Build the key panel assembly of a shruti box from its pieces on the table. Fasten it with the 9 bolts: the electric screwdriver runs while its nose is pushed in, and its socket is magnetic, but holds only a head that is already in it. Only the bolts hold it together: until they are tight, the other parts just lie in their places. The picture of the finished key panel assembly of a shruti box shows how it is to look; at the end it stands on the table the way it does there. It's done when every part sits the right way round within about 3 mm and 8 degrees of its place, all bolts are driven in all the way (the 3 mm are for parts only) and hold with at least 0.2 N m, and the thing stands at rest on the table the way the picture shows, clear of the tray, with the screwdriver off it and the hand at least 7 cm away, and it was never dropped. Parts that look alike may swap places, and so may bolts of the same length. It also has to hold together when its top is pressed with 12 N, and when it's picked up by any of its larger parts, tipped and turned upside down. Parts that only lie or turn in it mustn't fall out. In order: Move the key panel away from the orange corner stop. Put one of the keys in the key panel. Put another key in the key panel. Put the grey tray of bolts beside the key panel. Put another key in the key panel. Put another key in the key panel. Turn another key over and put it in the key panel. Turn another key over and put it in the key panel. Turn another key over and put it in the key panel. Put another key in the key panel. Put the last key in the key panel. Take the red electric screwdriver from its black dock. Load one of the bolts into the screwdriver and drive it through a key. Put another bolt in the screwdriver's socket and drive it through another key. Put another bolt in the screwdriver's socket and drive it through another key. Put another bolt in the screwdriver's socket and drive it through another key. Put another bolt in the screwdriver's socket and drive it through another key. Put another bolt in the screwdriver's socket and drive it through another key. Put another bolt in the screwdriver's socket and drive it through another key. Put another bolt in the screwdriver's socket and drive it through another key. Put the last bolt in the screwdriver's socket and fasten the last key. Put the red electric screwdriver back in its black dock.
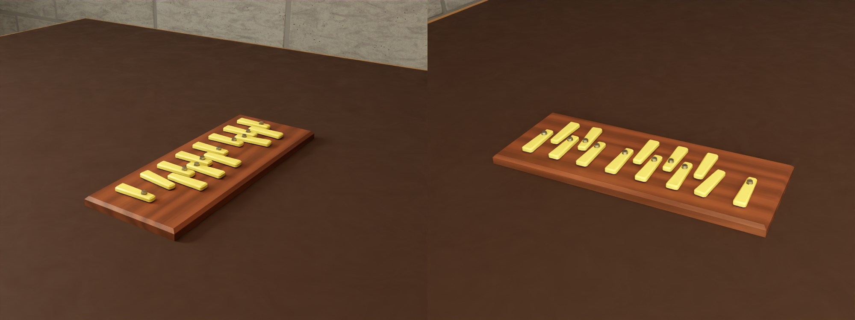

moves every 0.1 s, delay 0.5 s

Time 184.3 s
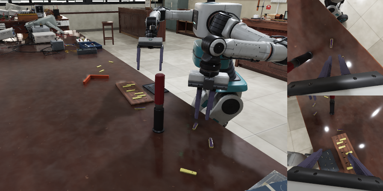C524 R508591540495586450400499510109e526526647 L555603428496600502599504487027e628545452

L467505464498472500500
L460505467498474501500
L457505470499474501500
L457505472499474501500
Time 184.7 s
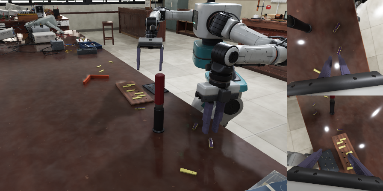C524 R509591540495586450400500510109e526526647 L558606409495600500594505535027e624545450

L462505475498476500500
L471505479498481500500
L483507486498489501500
L492507492
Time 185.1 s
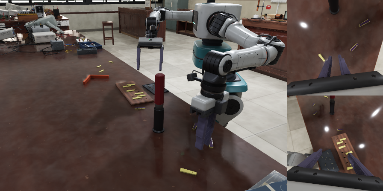C524 R509591540495586450400499510109e526526647 L546609393495600498570505571027e607542444

L497504496
hold
L499500500500500500500
L500500500
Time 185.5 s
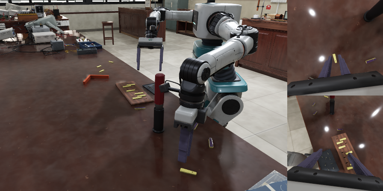C524 R508591540495586450400499510109e526526647 L531611383496600496541505591027e583533441

hold
hold
hold
hold
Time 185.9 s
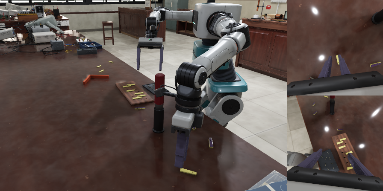C524 R509591540495586450400499510109e526526647 L530613381496600494538507592027e579531442

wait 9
L501502500
L504506500500499499500
L507511501501498499500
L509515502502498499500
L510516501502499499500
L506514501
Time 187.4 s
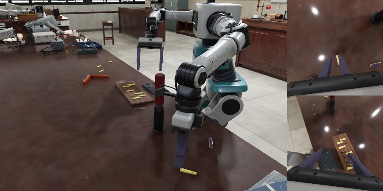C524 R509591540495586450400500510109e526526647 L529613381496600495538507592027e579531442

L502510500
L500505500
hold
hold
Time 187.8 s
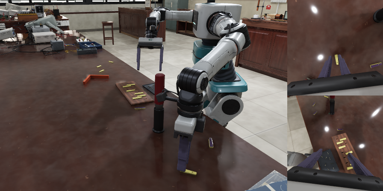C524 R509591540495586450400500510109e526526647 L532617381497600496536505593027e578531442

L499500500500500500473
hold
hold
hold
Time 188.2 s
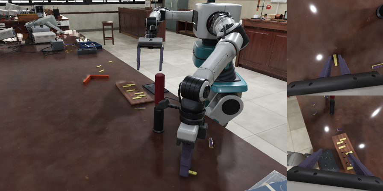C524 R509591540495586450400500510109e526526647 L534622381498600497536504593027e577532442

hold
hold
hold
hold
hold
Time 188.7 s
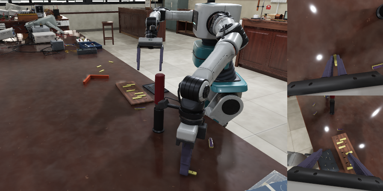C524 R509591540495586450400500510109e526526647 L534622381498600497536504593012e576532442

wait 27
R500500500500500500503
R501500503 L501497500
R502500509501500500493 L501491501
R503501519502500500500 L506485506501501499500
R505502528503500500500 L513480512501504499500
R506502536504500499483 L522480516500509500500e551512498
R508502545505500499500 L532486522500515500500
R509503551506500499494 L540493528500520500500
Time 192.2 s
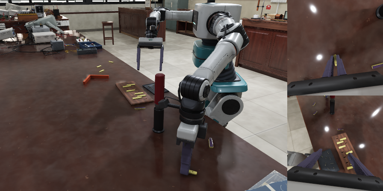C524 R509591541495586450400500510112e526526648 L534621381498600497536504593012e577532442

R509503553506500499500 L543497531501521500500
R508502552506500499493 L539498534502522499500
R507503552506499499500 L529499539502524499500
R506503552507499499493 L517499545501526499500e534504514
